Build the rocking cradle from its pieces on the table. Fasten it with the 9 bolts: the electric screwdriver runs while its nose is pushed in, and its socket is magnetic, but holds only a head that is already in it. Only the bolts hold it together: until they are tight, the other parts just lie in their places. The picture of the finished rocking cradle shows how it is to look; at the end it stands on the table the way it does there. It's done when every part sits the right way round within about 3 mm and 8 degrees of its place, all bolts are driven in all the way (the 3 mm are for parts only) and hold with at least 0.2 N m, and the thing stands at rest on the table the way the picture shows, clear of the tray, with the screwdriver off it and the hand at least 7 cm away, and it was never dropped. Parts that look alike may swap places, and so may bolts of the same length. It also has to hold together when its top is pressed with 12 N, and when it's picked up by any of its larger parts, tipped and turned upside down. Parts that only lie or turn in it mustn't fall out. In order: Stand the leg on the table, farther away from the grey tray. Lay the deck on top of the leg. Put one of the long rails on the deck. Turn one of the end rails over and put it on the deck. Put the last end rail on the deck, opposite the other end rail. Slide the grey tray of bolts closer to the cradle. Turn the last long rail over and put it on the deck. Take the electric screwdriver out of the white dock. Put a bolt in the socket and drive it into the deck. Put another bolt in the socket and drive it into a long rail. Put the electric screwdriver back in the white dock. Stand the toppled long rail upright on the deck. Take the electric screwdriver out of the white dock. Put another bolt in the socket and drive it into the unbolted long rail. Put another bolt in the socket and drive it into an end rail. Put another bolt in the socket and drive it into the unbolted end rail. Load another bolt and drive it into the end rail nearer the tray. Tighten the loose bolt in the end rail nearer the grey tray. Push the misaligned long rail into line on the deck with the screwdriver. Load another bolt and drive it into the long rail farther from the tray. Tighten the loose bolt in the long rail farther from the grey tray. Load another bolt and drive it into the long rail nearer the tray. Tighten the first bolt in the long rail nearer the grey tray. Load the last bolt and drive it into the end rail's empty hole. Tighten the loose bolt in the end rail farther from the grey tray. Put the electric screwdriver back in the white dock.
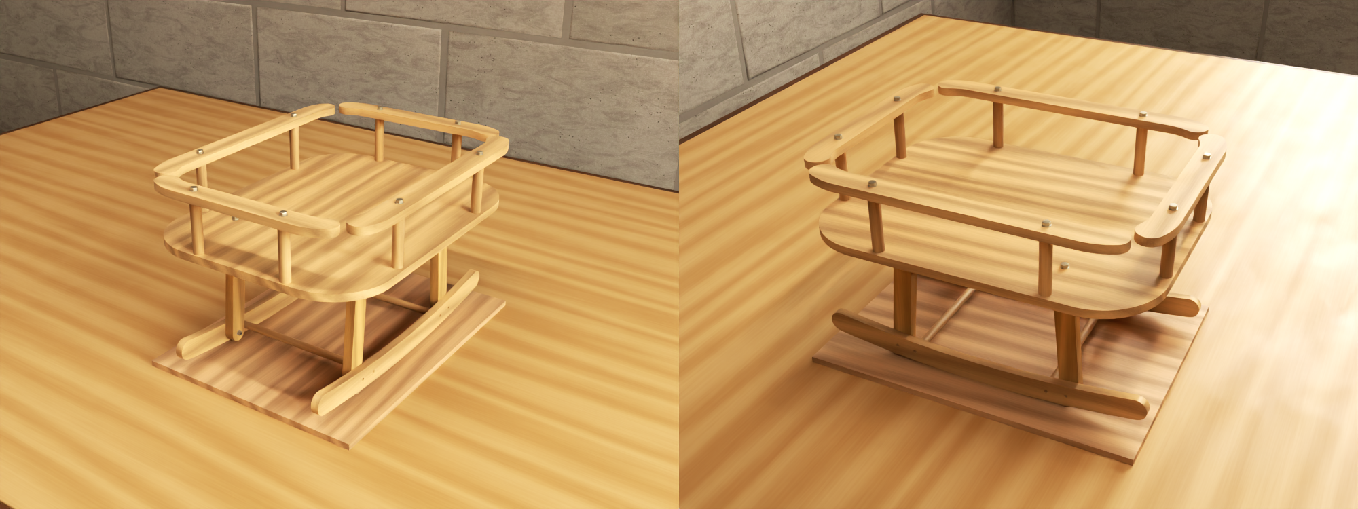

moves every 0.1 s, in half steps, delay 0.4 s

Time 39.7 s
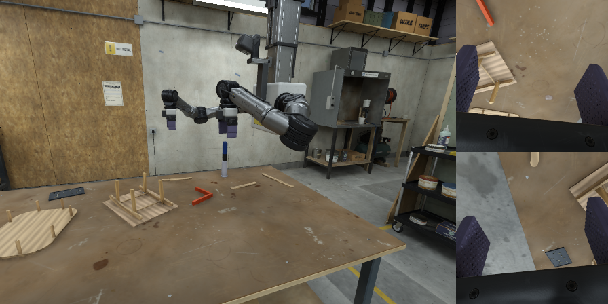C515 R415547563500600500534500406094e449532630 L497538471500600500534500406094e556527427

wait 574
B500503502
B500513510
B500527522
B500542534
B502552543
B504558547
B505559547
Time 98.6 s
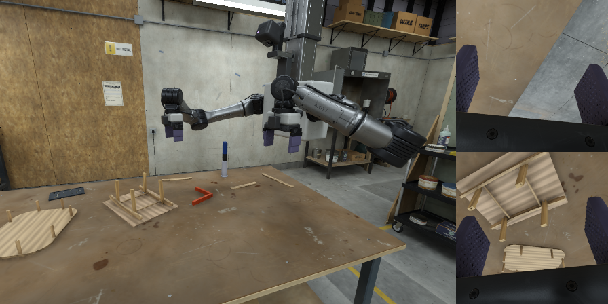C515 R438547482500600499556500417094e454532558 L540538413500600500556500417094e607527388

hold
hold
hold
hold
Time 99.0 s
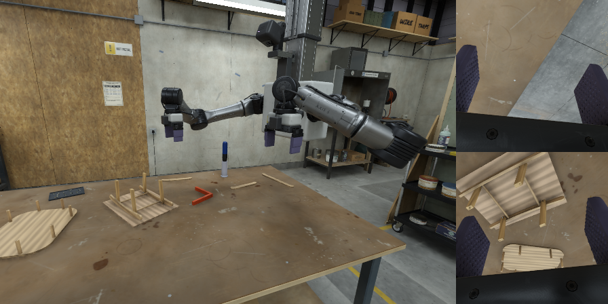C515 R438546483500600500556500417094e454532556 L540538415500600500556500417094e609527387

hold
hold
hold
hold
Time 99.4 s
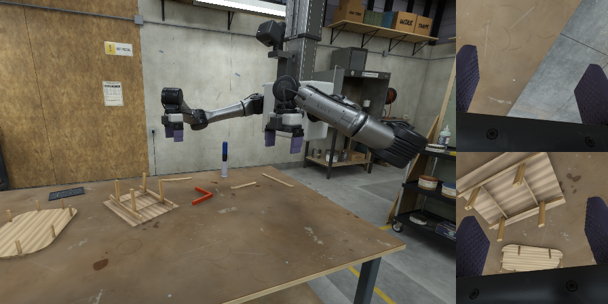C515 R438547482500600500557500417094e454532556 L540538414500600500556500417094e609527387

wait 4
R499498499500506500460
R496492498500518500460e494482503
R490498498500534500460e490470509
R482518501500550500500e489470515
R477544499500558500460e492476518
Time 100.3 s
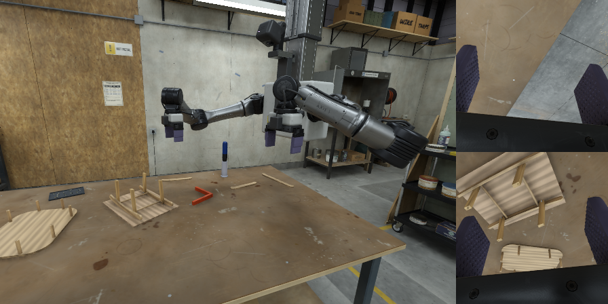C515 R438547482500600500557500417094e454532556 L540538414500600500556500417094e609527387

R475566499500562500465e497492514
R473580497500564500500
R472586499500564500500
R473588497499560501500
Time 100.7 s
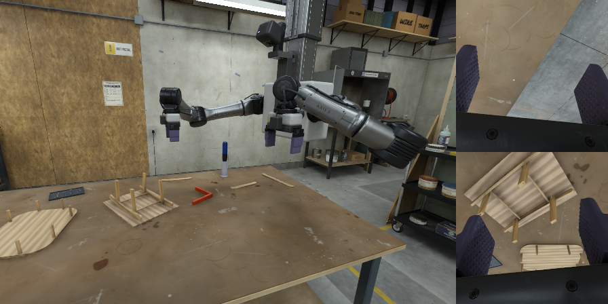C515 R436546482500600500540500409083e453528557 L540538414500600500556500417094e609527387

R475590496499556501500e510538493
R478590496499554501500
R479590501500552500500
R484580504500544500500
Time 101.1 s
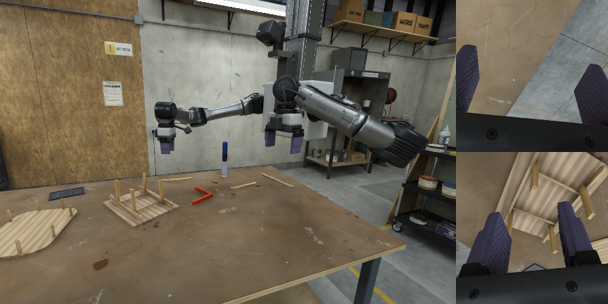C515 R430564481500600500488500401044e453531558 L540538414500600500556500417094e609527387

R492560500499532501500
R494536497499520501500
R496516498
R499504501500502500500
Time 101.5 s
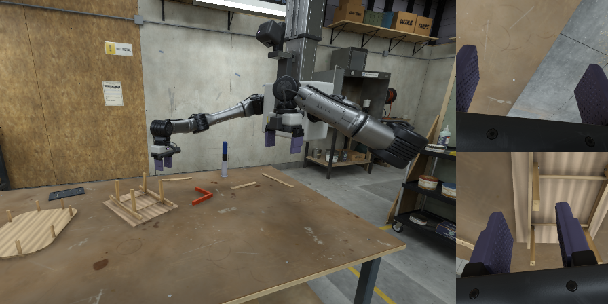C515 R424583481500600500449500414044e456539556 L540538414500600500556500417094e609527387

hold
hold
hold
hold
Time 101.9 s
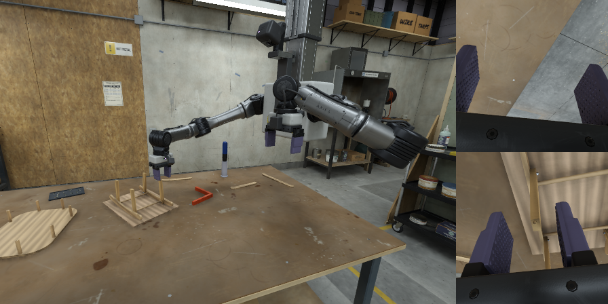C515 R423592481500600500436500423044e458544555 L540538414500600500556500417094e609527387

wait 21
R493512504
R484526509
R484536509
R488538508
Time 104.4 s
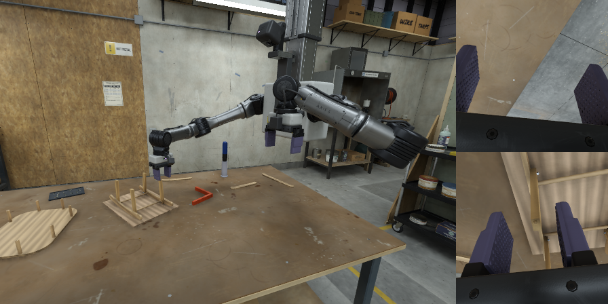C515 R423592481499600500436500423044e458544555 L540538414500600500556500417094e609527387

R496540504
R499538501
R501536499
R501532499
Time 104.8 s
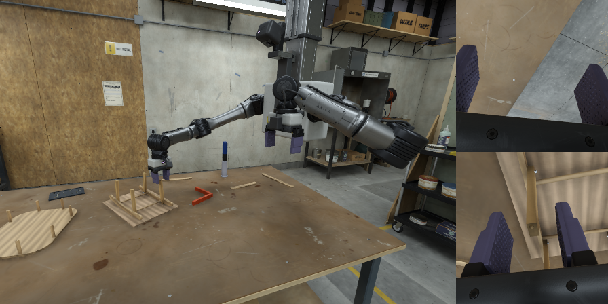C515 R420598483500600500436500423044e459545555 L540538414500600500556500417094e609527387

R501520499
R500508500
hold
R500500500500500500460
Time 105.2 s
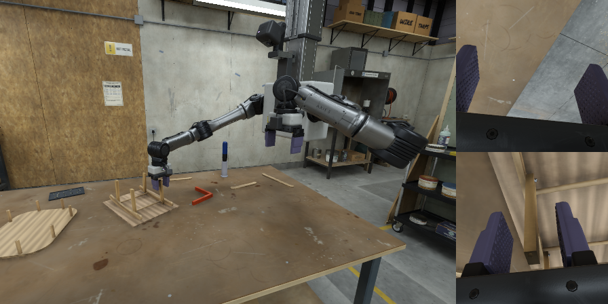C515 R420606483500600500436500423044e461548553 L540538414500600500556500417094e609527387

R500500500500500500460
R500500500500500500460
hold
R500500500500500500460
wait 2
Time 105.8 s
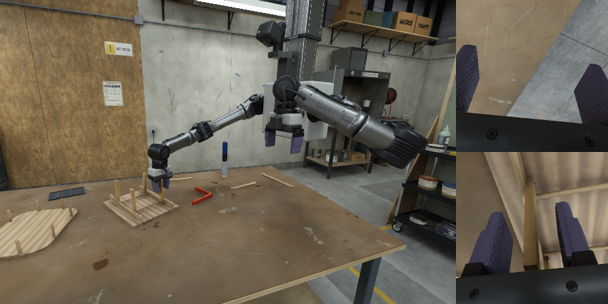C515 R420608483499600500436500423044e462549552 L540538414500600500556500417094e609527387

hold
hold
hold
hold
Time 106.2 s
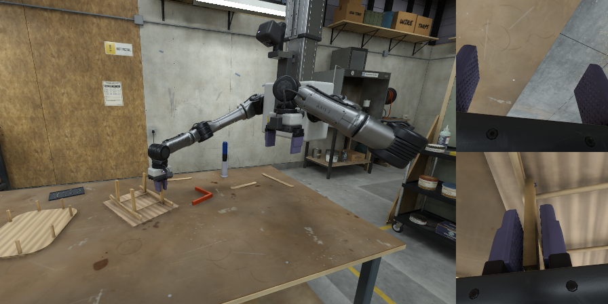C515 R420608483499600500436500423014e462549552 L540538414500600500556500417094e609527387

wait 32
R500496500
R500482500e493486504
R499464499
R497450497500496503500
R506442495500492503500
R533442489500484503500
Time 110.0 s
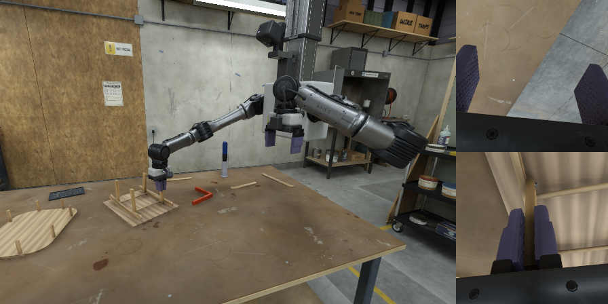C515 R420608483500600500436500423009e462549552 L540538414500600500556500417094e609527387

R557446480500478503500
R576456473499474501500
R583468469499474501500
R588478468500476500500
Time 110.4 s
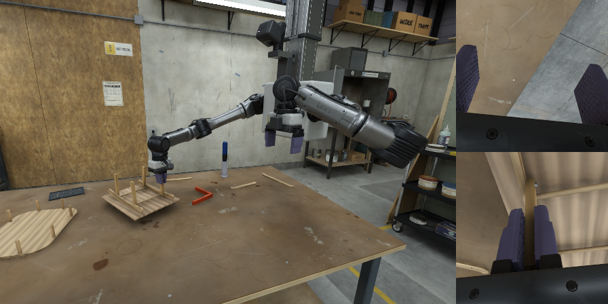C515 R422597482500600500439500421009e459545554 L540538414500600500556500417094e609527387

R591482466500476500500e504502483
R592484461499476501500
R594486460500478503500
R592490461500478503500
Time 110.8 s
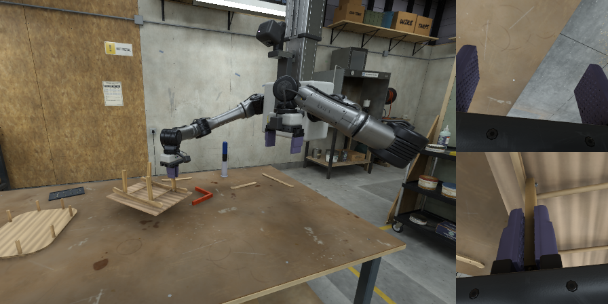C515 R438589477500600500455500411009e459545556 L540538414500600500556500417094e609527387

R594492463499478501500
R592496467499478501500
R590500471499478501500e518506467
R590506471499478501500
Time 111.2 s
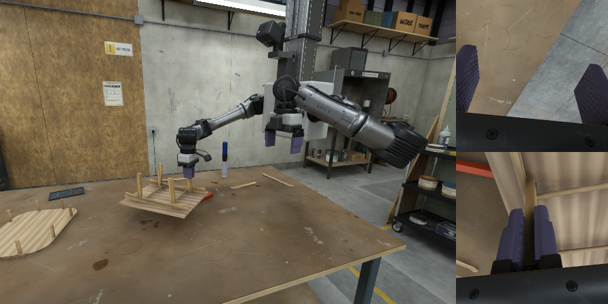C515 R459586469500600501470501405009e460546551 L540538414500600500556500417094e609527387

R593508468499478501500
R595510467499478501500
R594510463499478501500
R592510464499478501500
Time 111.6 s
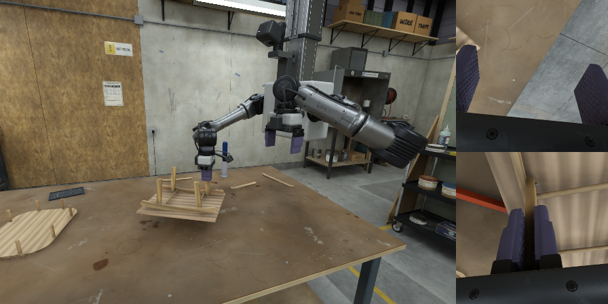C515 R478586462500600500487500401009e464548543 L540538414501600500556500417094e609527387

R592510464499478501500e538506446
R592514467497478500500
R589520470497476500500
R585530474499474501500
